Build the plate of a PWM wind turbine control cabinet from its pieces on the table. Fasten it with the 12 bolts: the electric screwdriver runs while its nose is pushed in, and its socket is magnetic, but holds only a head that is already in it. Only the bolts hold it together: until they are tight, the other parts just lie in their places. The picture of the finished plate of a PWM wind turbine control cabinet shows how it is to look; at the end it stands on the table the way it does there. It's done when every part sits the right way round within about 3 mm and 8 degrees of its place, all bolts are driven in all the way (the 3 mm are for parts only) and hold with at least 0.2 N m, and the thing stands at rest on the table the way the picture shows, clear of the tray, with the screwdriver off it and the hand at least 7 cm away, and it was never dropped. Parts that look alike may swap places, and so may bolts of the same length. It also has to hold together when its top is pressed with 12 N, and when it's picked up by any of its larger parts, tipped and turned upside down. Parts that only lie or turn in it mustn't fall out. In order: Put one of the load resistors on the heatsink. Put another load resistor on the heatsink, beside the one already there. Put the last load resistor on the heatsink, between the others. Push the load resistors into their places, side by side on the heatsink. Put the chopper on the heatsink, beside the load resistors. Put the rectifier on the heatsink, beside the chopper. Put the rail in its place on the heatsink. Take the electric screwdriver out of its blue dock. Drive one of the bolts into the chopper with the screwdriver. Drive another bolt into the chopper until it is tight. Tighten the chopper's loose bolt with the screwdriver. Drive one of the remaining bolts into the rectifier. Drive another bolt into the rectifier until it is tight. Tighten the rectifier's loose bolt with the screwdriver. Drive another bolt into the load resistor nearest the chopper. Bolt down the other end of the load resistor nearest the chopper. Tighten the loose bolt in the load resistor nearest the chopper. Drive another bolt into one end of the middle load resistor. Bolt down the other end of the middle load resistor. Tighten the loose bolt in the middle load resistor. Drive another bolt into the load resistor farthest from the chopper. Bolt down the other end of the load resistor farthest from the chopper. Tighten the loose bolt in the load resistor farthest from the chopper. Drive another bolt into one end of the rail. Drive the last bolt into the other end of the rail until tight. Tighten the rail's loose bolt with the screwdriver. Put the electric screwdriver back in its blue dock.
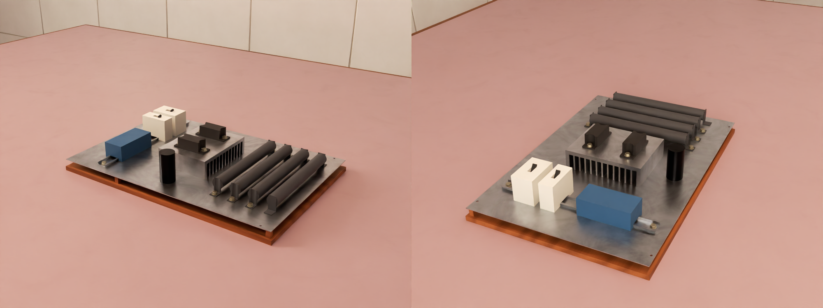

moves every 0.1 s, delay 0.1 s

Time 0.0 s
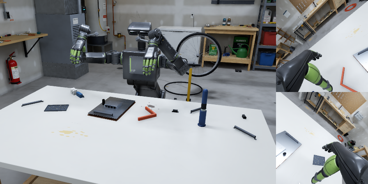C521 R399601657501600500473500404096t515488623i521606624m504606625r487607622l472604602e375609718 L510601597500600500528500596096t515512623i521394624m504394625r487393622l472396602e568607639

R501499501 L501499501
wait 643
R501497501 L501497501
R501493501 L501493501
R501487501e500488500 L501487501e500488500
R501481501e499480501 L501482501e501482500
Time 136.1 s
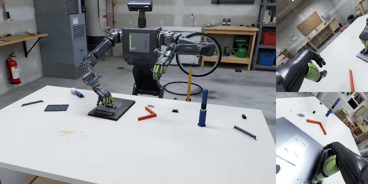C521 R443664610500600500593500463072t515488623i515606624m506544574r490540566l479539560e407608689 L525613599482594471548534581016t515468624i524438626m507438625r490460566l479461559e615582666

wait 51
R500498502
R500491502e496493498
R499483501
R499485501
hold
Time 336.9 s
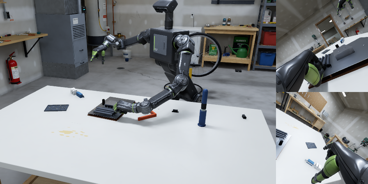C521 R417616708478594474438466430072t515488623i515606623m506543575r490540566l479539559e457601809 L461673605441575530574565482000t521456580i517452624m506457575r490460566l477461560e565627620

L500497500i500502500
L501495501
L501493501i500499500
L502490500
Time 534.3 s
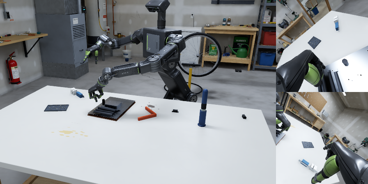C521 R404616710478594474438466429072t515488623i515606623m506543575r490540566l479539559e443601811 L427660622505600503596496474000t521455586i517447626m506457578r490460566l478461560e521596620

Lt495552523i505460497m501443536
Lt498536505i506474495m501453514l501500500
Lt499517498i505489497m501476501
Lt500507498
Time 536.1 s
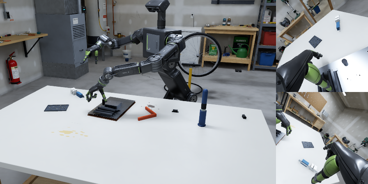C521 R404616710478594474438466429072t515488623i515606623m506543575r490540566l479539559e443601811 L429659621505600503598496479096t515511623i524397625m506396625r490460566l479461560e523595618

L519497497500483498500t500488503i500505501m500507500r500500498l500500498
L521499498501483498500t500476504i500508502m500512501r500500497l501500497
L522500498501482499500t500477503i500508501m500512500r500500497
L522501497500481498500t501471499i499511500m500514499r500500497l501499497e516492490
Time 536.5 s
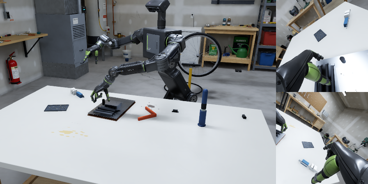C521 R404616710478594474438466429072t515488623i515606623m506543575r490540566l479539559e443601811 L437658620507600505600493503070t515493627i523409628m506406626r490460564l479461558e532592612

L522502497500481498500t501485498i499507499m500508499r500500497
L521501496501481498500t501484496i500509498m500509499r500500497l500500498
L521501496501482498500t499517498i501499498m501500501r500501503l500501504
L521501497500482498500t499521499i501495498m501497501
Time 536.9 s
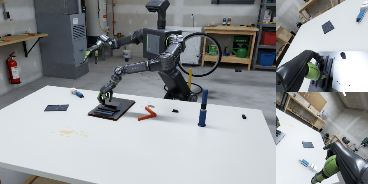C521 R404616710478594474438466429072t515488623i515606623m506543575r490540566l479539559e442601811 L446659619507599507594491531035t516470625i523421627m506419625r490460561l479461555e539590608

L522502497500481498500t499515499i501499499m501500500l500499503
L521502497500481498500i500501499r500500502l500500501
L520502497501482498500t500496500i500505500m500505500r500499502
L520501497501482498500t500496500i500501500m499501500r500499501
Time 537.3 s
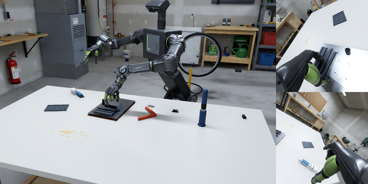C521 R404616710478594474438466429072t515488623i515606623m506543575r490540566l479539559e442601811 L455661617508599510582488556055t515488624i524418625m507418625r490461565l479461559e544591606

L521502497500481497500t500488499i500504500m499504499r500499499l500500499e505499498
L522503497500482497500t501477496i499510499m499510498r500500497l501500498
L521503497500483498500t501478496i499511499m500511498r500500497l501499497
L520504497500483498500t502473491i499516497m500515496r500500497
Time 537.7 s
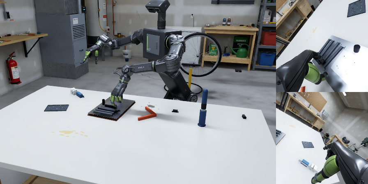C521 R404616710478594474438466429072t515488623i515606623m506543575r490540566l479539559e442601811 L464662616508599512563485576029t516470622i523427625m506426624r490460564l479461558e548591605

L518506498500486498500t501484495m500511498r500500497l501500497
L513509499500489499500t500496500i500506499m500506500r500500497l500500498
L508508500500493499500t498523508i501493503m500494504r500499504l500500502
L505505501500497499500r499499504l500501503
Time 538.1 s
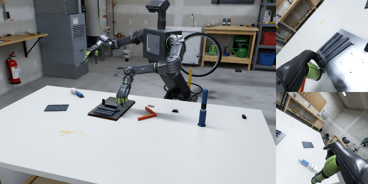C521 R404616710478594474438466429072t515488623i515606623m506543575r490540566l479539559e442601811 L471665615507599514546484587001t517454618i522439623m506438622r490460561l479461555e550593605

L502501500500499500500
L501499500r500500502l500500502
Lt500502500
hold
Ll500500501
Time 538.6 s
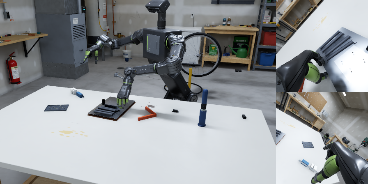C521 R404616710478594474438466429072t515488623i515606623m506543575r490540566l479539559e442601811 L471666615508599514545484588029t515475624i523431626m506431625r490459566l479461559e550594606

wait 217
L501500500
L500504500
L499507500
L500505500
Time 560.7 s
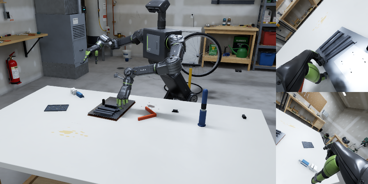C521 R404616710478594474438466429072t515488623i515606623m506543575r490540566l479539559e442601811 L471667615508599514545484588029t515475624i523431626m506431625r490459566l479461560e550594606

L501503499
L501502499
L501502500
L501502501
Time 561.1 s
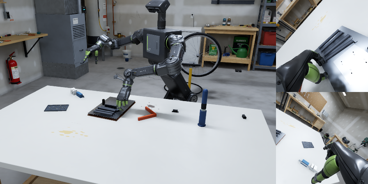C521 R404616710478594474438466429072t515488623i515606623m506543575r490540566l479539559e442601811 L471669615508599514545484588029t515475624i523431626m506431625r490459566l479461560e549595606

L501501501
L501500501
L502500502
hold
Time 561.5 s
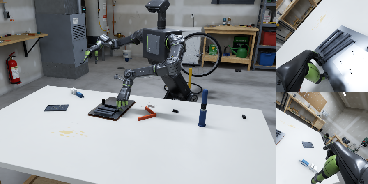C521 R404616710478594474438466429072t515488623i515606623m506543575r490540566l479539559e442601811 L471670615507599514545484588029t515475624i523431626m506431625r490459566l479461560e549596606

L502500501
L502500502
L502501502
hold
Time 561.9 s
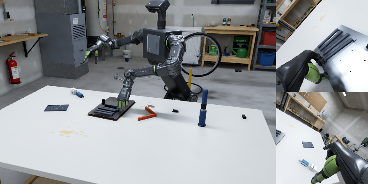C521 R404616710478594474438466429072t515488623i515606623m506543575r490540566l479539559e442601811 L471670616508599514545484588029t515475624i523431626m506431625r490459566l479461560e549596606

L501500502
L501500502
L501500501
L501501501
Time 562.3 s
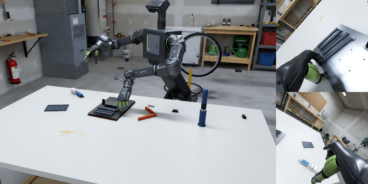C521 R404616710478594474438466429072t515488623i515606623m506543575r490540566l479539559e442601811 L472671616508599514545484588029t515475624i523431626m506431625r490459566l479461560e549597606

hold
hold
hold
hold
hold
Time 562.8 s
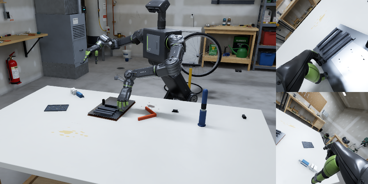C521 R404616710478594474438466429072t515488623i515606623m506543575r490540566l479539559e442601811 L472671617508599514545484588029t515475624i523431626m506431625r490459566l479461560e549597606

hold
L501498500
L501496500
L501494500
L502490500e500493499
L502486499
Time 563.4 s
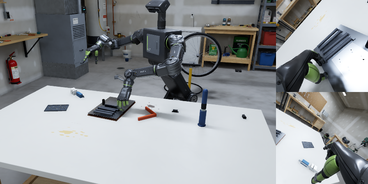C521 R404616710478594474438466429072t515488623i515606623m506543575r490540566l479539559e442601811 L472670617508599514545484588029t515475624i523431626m506431625r490459566l479461560e550596606

L501482499
L501483500
L501488500
hold
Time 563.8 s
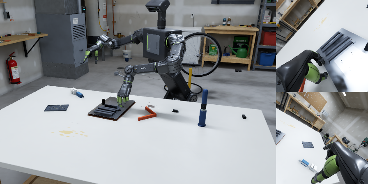C521 R404616710478594474438466429072t515488623i515606623m506543575r490540566l479539559e443601811 L472663616507599514545484588029t515475624i523431626m506431625r490459566l479461560e551593605

hold
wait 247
Lt500501500i500498500
Lt500509502i499489502m500508494
Lt500522502i497476502m499519478
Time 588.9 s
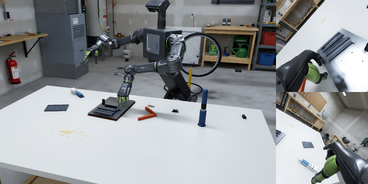C521 R404616710478594474438466429072t515488623i515606623m506543575r490540566l479539559e443601811 L472663616508599514545484588031t515476625i523429626m506432625r490459566l479461560e551592605

Lt500529500i494471499m500524461
Lt500527497i494477496m501514461
Li495488496m501505478
Lm500502491
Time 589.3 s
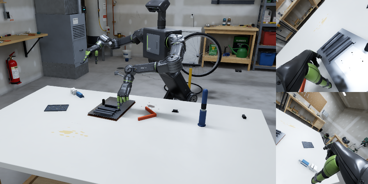C521 R404616710478594474438466429072t515488623i515606623m506543575r490540566l479539559e443601811 L472663616508599514545484588066t515508624i517397625m506456581r490459566l479461560e551592605

Lm500500495
hold
hold
hold
hold
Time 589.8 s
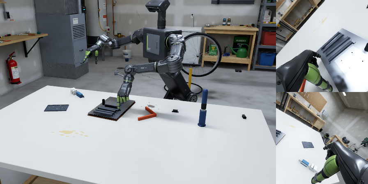C521 R404616710478594474438466429072t515488623i515606623m506543575r490540566l479539559e443601811 L472663616508599514545484588072t515512623i515394624m506456575r490459566l479461560e551592605

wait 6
L499497501500503500500
L496493501500507501500
L494493501500511502500
L493495501499514502500
